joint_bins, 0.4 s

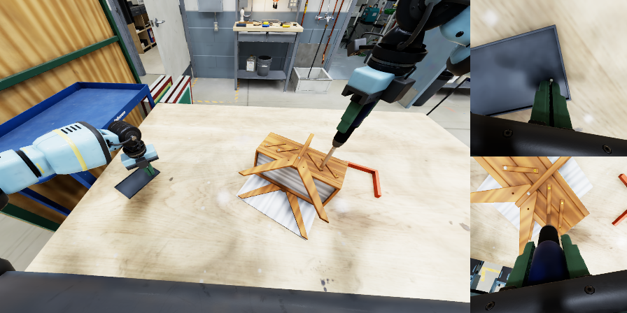R joints 137 45 -91 96 -74 102 23, 508 -246 327, 0 0 -100, 49 -87 0, 34. L joints 101 50 -91 77 -98 75 62, 567 380 15, 0 0 -100, 57 -82 0, 2. Torso joints 403. Base. Head 3 48. Camera 194 4 547, 67 4 -74, 5 -100 0

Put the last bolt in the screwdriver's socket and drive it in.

128 128 128 128 128 128 128 56 128 128 128 128 128 128 128 0 128 128 128 128 128 128
